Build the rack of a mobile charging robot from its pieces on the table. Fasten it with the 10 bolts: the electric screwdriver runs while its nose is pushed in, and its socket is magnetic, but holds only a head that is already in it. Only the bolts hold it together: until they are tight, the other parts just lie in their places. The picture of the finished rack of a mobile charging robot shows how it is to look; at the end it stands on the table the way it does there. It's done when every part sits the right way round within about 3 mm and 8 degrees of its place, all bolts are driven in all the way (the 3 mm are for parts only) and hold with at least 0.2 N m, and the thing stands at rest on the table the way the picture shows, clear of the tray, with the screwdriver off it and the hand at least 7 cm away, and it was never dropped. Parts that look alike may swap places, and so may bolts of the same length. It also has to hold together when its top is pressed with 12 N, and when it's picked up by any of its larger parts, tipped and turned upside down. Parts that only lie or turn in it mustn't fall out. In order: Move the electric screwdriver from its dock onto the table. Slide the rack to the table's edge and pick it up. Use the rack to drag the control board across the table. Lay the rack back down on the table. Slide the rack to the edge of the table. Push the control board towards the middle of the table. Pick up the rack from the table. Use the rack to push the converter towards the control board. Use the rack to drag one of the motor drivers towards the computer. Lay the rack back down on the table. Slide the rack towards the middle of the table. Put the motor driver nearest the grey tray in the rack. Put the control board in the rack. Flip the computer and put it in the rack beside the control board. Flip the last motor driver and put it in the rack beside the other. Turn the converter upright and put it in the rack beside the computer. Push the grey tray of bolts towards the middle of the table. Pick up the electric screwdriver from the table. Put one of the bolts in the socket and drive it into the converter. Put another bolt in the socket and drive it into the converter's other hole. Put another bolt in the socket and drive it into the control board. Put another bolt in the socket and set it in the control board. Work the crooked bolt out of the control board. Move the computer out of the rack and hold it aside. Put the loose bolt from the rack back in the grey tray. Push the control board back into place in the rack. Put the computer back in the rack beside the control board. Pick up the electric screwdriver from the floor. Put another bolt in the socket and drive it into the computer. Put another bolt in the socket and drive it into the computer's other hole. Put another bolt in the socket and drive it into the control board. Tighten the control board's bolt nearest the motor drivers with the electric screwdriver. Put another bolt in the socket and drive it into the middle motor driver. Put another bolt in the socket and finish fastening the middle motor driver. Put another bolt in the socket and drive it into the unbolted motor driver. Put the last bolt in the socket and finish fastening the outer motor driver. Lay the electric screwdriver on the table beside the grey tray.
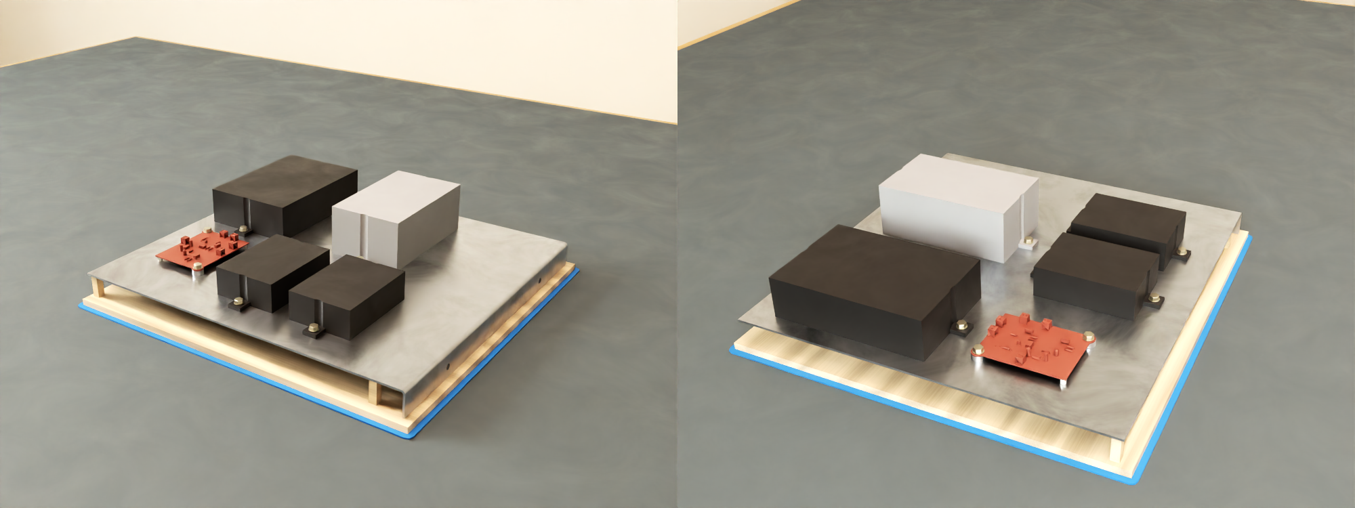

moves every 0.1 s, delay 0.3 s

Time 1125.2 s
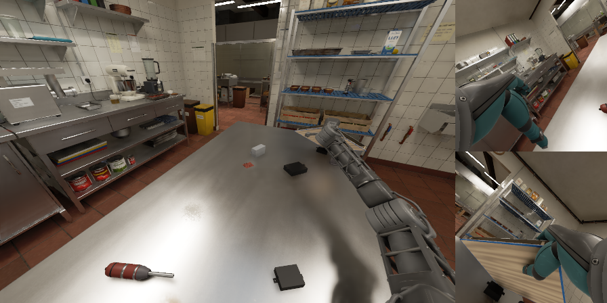C530 R636579443546566559538425554018t516526624i521561626m505559625r488557621e612592314 L383572258479587545534550421096t515512623i522394624m504394625r488393622e404561127 E454530

Re499482500 L499479500e500479500
Re498479499 L499477500e499477500
Rr501490495e498473498 L500476500e497475499
Re497468497 L500475500e495474499
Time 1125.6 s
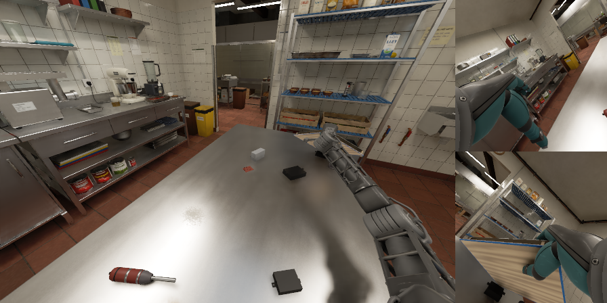C531 R636588443545566560538425554018t516527624i521561626m505559625r488558621e613598313 L385574255478587545535550421096t515512623i522394624m504394625r488393622e407563125 E454530

Re496462496 L500476500e492473498
Rr500491496e496457495 L499476499e489472497
Re495452494 L500477499e487471497
Re494447493 L500477500e484470496
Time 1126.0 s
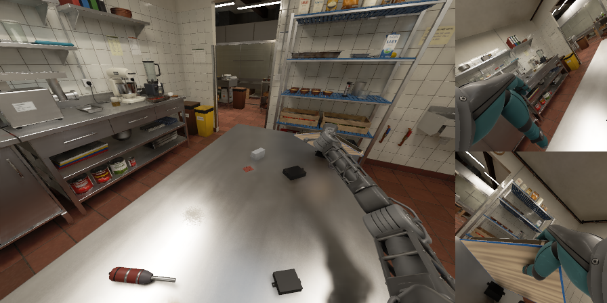C531 R636589443545566560538425554018t516527624i521561626m505559625r489558621e613598313 L385565255478587545535550421096t515512623i522394624m504394625r488393622e410554125 E454530

Re493442492 L500479500e481469495
Re492437492 L499481500e478469494
R499500499e491433491 L499482499e475468493
Re491429491 L499484499e473468492
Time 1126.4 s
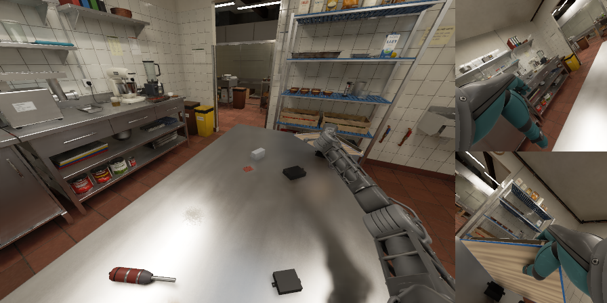C531 R636589443545566560538425554018t516527624i521561626m505559625r488558621e613598313 L385555255478587545535550421096t515512623i522394624m504394625r488393622e413547126 E454530

R499499499e490426490 L500486499e470468491
Re489423490 L500489500e468468490
Re489422490 L500491500e467469490
Re489420490 L499494500e465470489
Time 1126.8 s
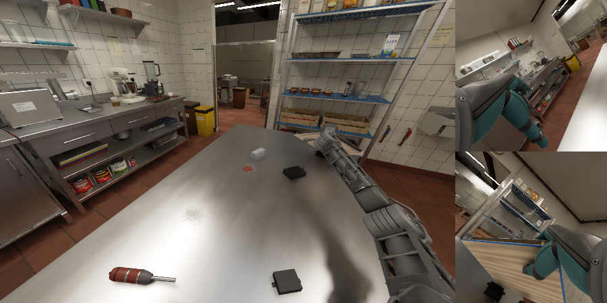C531 R636588443545566560538425554018t516527624i521561626m505559625r488558621e613598313 L385548255478587545535550421096t515512623i522394624m504394625r488393622e415541127 E454530

Re488420490 L499497499e464472488
Re488420490 Le463473488
Re488420490 Le463474487
Re488420490 Le463474488
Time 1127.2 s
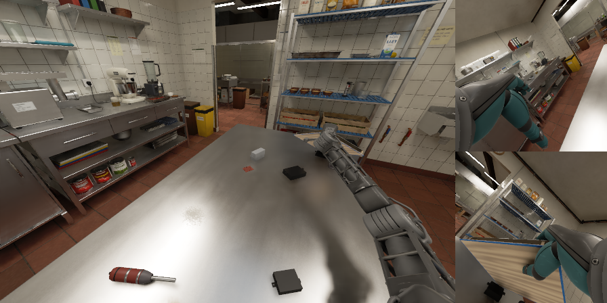C531 R636588443545566560538425554018t516527624i521561626m505559625r488558621e613598313 L385544255478587545535550421096t515512623i522394624m504394625r488393622e416539128 E454530

Re488420490 Le463474488
Re488420490 Le463474488
Re488420490 Le463474488
Re488420490 Le463474488
Re488420490 Le463474488
L500501500
L500508500
L500518500e492515497
L500532500e486527496
L500543499e484535495
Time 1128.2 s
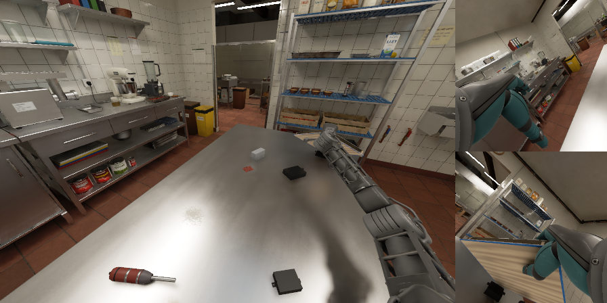C531 R636588443545566560538425554018t516527624i521561626m505559625r488558621e613598313 L385544255478587545535550421096t515512623i522394624m504394625r488393622e416539128 E454530

L500549499e486537494
L499551500
L499552500
L500552500
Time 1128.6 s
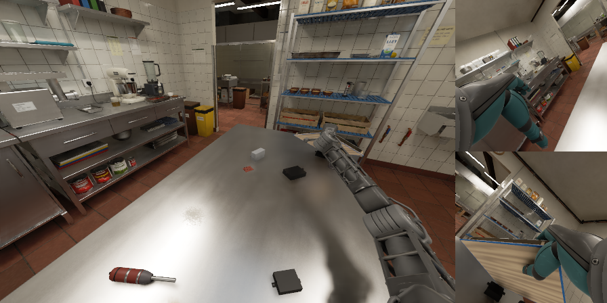C531 R636589443545566560538425554018t516527624i521561626m505559625r488558621e613598313 L385556255478587545535550421096t515512623i522394624m504394625r488393622e412548126 E454530

L500552500
Rr501490495 L499552500
L499550499
L500545499
